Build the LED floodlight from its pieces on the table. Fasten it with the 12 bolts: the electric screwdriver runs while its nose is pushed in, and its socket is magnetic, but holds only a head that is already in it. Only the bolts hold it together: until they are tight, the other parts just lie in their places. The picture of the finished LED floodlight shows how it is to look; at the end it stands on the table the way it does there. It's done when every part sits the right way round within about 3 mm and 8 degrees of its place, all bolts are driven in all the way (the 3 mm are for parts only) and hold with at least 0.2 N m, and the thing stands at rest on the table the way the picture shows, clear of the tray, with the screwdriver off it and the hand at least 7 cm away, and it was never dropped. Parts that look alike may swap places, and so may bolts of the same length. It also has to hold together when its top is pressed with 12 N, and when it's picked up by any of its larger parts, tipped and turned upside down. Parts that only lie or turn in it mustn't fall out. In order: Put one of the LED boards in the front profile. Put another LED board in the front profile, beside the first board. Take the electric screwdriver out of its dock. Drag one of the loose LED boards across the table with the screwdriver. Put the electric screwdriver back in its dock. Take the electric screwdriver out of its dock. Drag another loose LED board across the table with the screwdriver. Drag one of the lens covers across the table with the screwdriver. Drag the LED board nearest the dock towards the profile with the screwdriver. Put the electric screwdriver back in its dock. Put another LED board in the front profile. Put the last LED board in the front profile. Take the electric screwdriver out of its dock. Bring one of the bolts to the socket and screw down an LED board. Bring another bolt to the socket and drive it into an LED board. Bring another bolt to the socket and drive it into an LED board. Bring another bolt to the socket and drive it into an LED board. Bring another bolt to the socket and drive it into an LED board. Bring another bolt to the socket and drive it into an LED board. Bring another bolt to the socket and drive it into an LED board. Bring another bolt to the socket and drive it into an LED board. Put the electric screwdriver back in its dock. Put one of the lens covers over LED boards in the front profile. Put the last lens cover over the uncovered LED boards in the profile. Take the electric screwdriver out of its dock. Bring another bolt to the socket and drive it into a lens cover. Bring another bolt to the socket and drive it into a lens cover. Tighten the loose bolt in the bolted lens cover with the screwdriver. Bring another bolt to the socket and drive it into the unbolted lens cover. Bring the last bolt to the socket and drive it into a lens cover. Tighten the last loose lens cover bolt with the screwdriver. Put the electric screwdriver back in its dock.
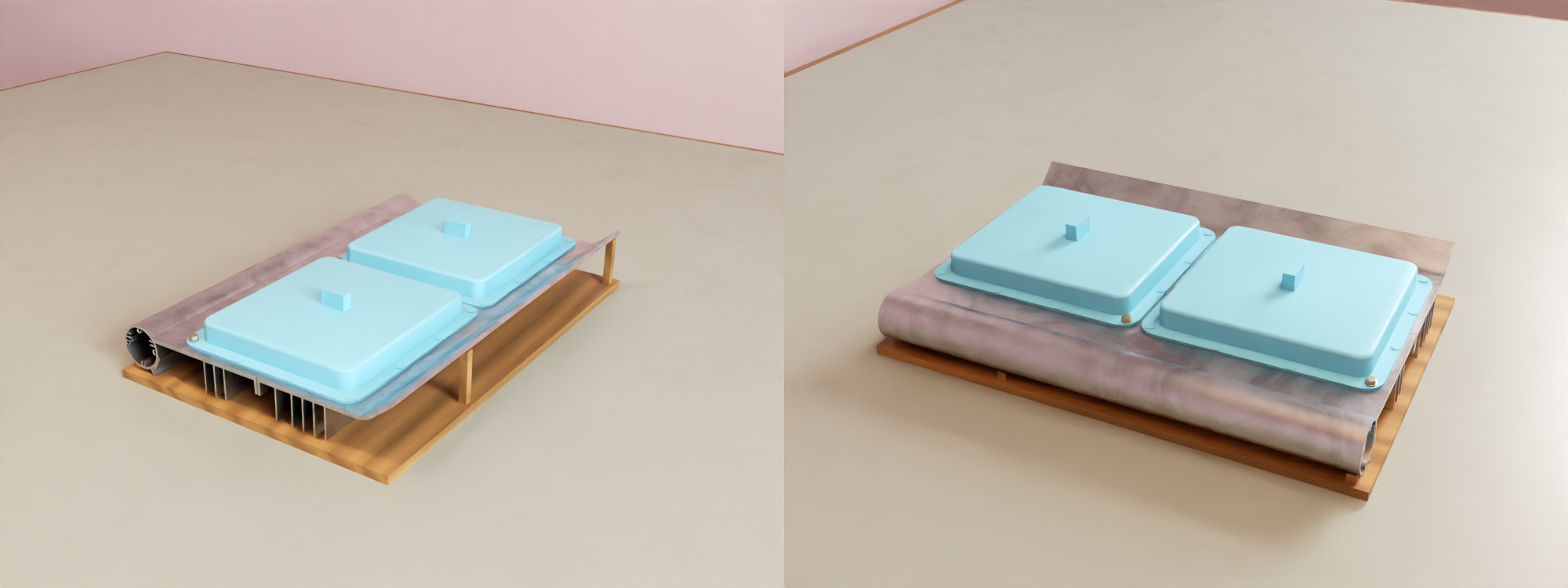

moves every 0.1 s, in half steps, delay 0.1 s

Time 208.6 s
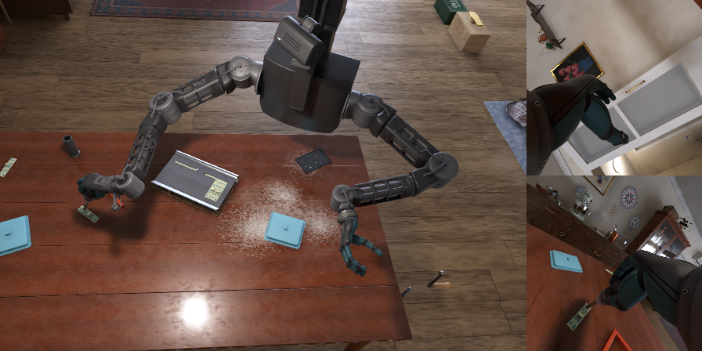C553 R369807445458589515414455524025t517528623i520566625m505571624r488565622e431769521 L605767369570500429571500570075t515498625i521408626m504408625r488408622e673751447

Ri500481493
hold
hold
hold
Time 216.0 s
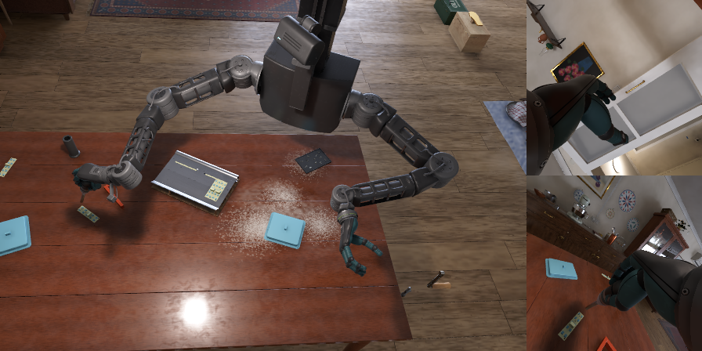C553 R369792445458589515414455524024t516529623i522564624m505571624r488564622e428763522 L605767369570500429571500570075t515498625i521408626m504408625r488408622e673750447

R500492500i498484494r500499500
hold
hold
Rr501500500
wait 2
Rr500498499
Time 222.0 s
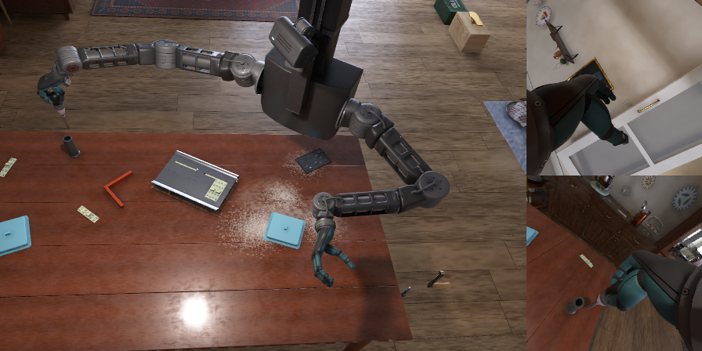C553 R321778532497600504400497493024t516529623i520564624m504571624r487564622e426747574 L581767359560500420580500560075t515498625i521408626m504408625r488408622e659750427

Rr501501500
hold
Rr501499499
Rr500496499
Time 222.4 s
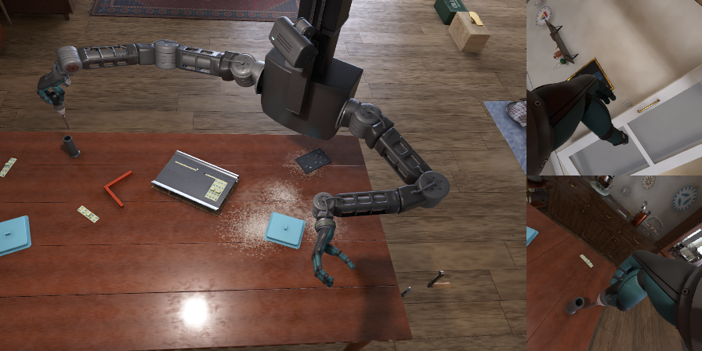C553 R321778532497600504400497493024t515529623i520564624m504571624r488565622e426747574 L581767359560500420580500560075t515498625i521408626m504408625r488408622e659750427

Rr500495499
hold
Rr500499500
Rr501500500
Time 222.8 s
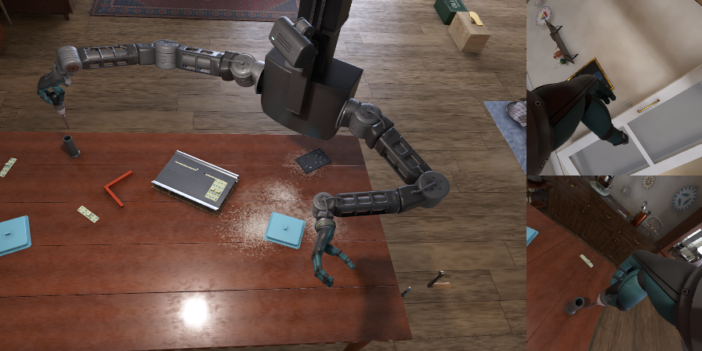C553 R321778532497600504400497493024t515529623i520564624m504571624r487564622e426747574 L581767359560500420580500560075t515498625i521408626m504408625r488408622e659750427

hold
hold
Rr500497499
hold
hold
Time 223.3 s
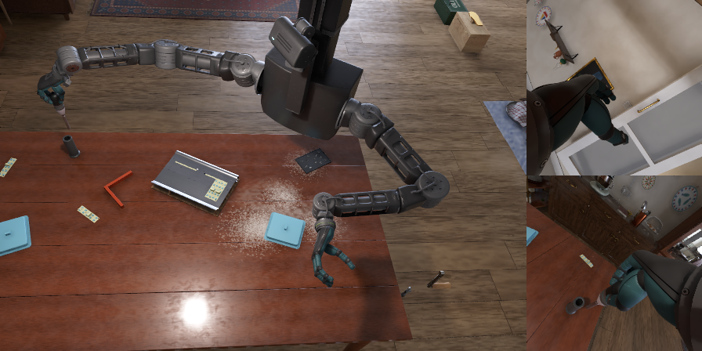C553 R321778532497600504400497493024t515529623i520564624m504571624r488565622e426747574 L581767359560500420580500560075t515498625i521408626m504408625r488408622e659750427

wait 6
Ri500484495
hold
R499498498
R494506489
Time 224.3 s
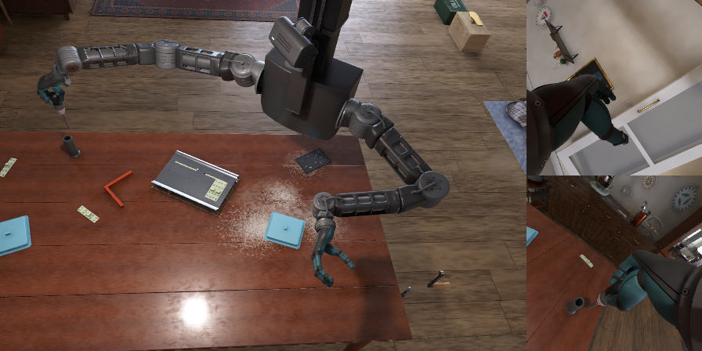C553 R321778532497600504400497493023t515529623i521564625m504571624r488565622e426747574 L581767359560500420580500560075t515498625i521408626m504408625r488408622e659750427

R489516479
R487524471
R487528468501500502500
R492528477
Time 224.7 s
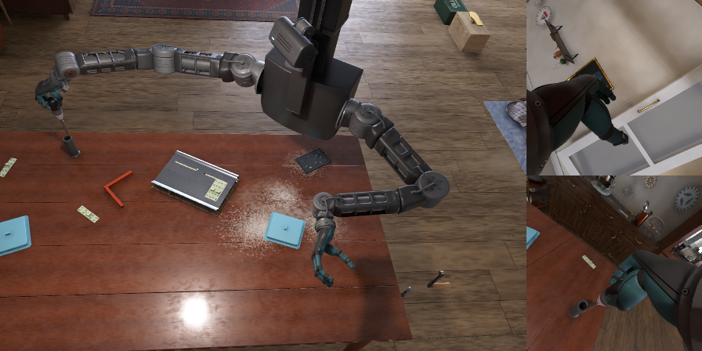C553 R319783527497600504400497493023t515529623i521564625m504571624r488565622e425749568 L581767359560500420580500560075t515498625i521408626m504408625r488408622e659750427

R496524488m500486495
R499524498
R500524500
R500528500
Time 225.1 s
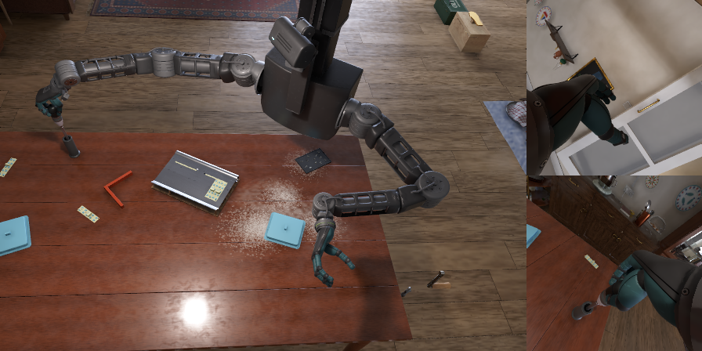C553 R318789525496600505400497493023t516529623i521564625m503571624r488565622e425751567 L581767359560500420580500560075t515498625i521408626m504408625r488408622e659750427

R499534503
R498538501
R498542501
R499546498
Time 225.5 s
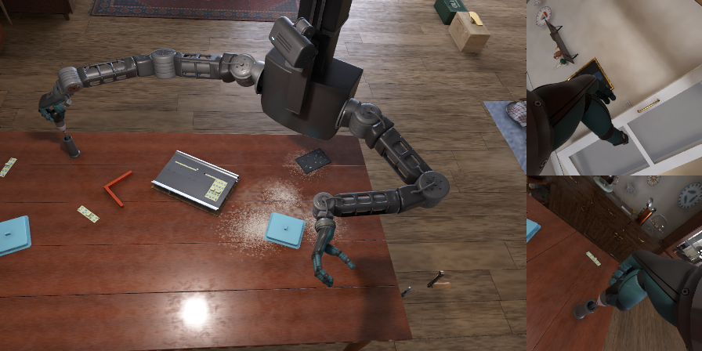C553 R318798525496600505400497493023t516529623i521564625m503571624r488565622e425753567 L581767359560500420580500560075t515498625i521408626m504408625r488408622e659750427

R499546498
R500544500
R500536500
R500522500
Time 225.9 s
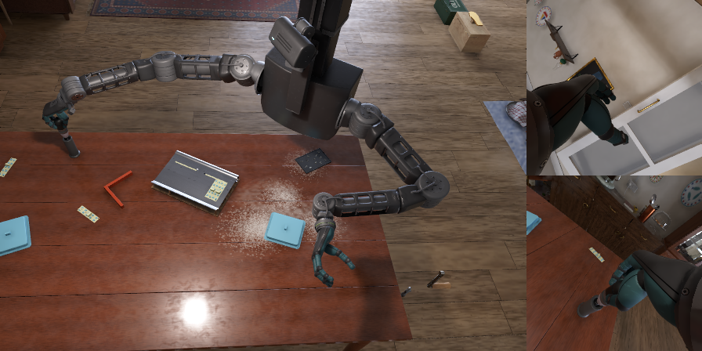C553 R318808525496600505400497493023t516530623i521564625m503571624r488565622e425756567 L581767359560500420580500560075t515498625i521408626m504408625r488408622e659750427

hold
hold
hold
hold
hold
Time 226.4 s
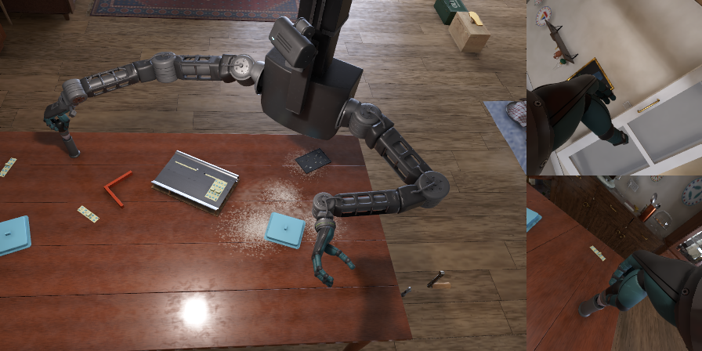C553 R318809525496600505400497493023t516530623i521564625m503571624r488565622e425756566 L581767359560500420580500560075t515498625i521408626m504408625r488408622e659750427

hold
R500498500
R500502500
R497504499
R497504499
R499502498t501532486
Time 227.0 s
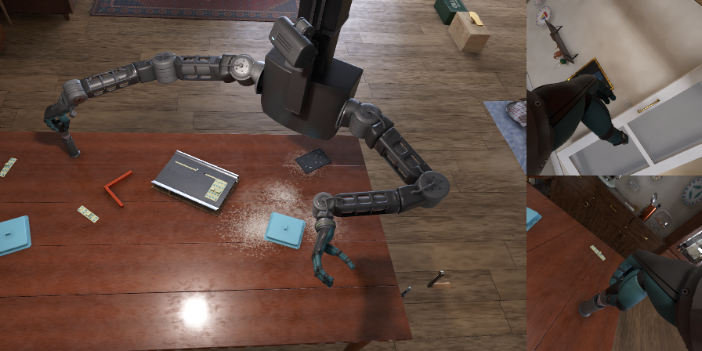C553 R318810525496600505400497493023t516530623i521564625m503571624r488565622e425757566 L581767359560500420580500560075t515498625i521408626m504408625r488408622e659750427

R498504501
R498504501
R498504501
R498504501
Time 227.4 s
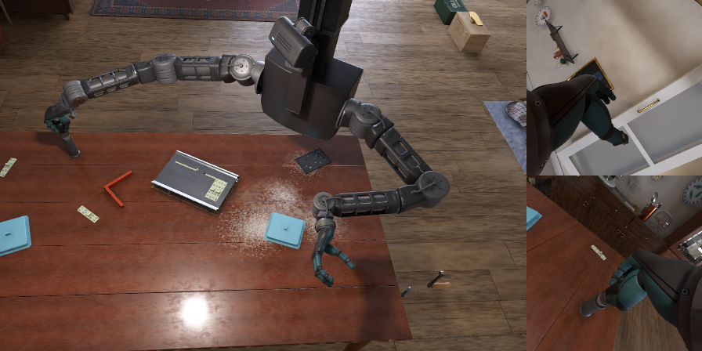C553 R318811525496600504400497493023t515529623i521563625m503571624r488565622e425757566 L581767359560500420580500560075t515498625i521408626m504408625r488408622e659750427

R500498500
hold
hold
hold
R498498501
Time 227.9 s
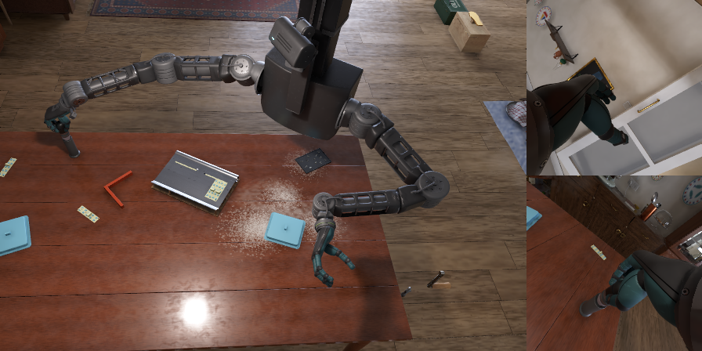C553 R318811525496600505400497493023t515530623i521563625m503571624r488565622e425757566 L581767359560500420580500560075t515498625i521408626m504408625r488408622e659750427

Rm502485494
hold
hold
hold
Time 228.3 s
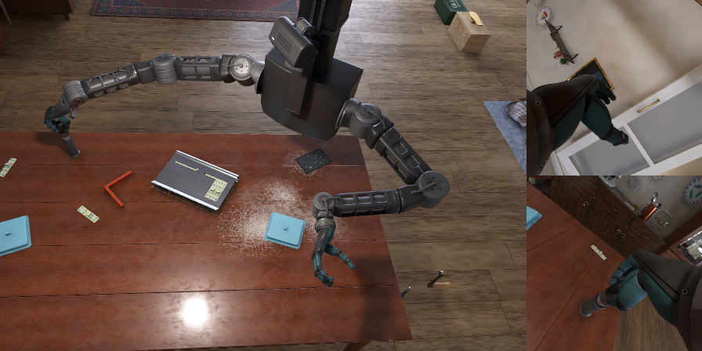C553 R318811525496600505400497493023t515529623i522563625m505571624r488565622e425757566 L581767359560500420580500560075t515498625i521408626m504408625r488408622e659750427

Rt500517495i499492498m500492498r500498500
Rt501500500i499500500m499500500r500499500
Rt500498500i500502500m500502500r500502500
Rt500497500i500504500m500504500r500505500
Rt500492500i500508500m500507500r501506499
